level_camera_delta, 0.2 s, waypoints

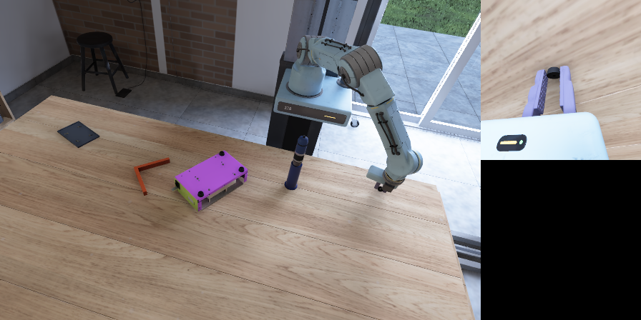R 585 800 733, 14 95 26, 86 1 -51, 20. Base. Camera 825, 5 69 73, 100 -7 0

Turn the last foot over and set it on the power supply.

R499500498525500484496
